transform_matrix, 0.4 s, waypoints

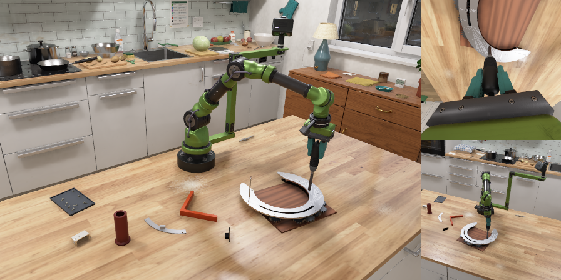R 468 192 195, -4 15 -99, -97 -26 0, 30. Camera 1101 -796 747, -71 56 -42, 61 79 3
matrix: 0.258 -0.965 -0.041 0.468 -0.954 -0.261 0.150 0.192 -0.155 0.000 -0.988 0.195; gripper: 0.030

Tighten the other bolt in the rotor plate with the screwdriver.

matrix: 0.257 -0.965 -0.043 0.468 -0.954 -0.261 0.149 0.192 -0.155 0.003 -0.988 0.190; gripper: 0.000
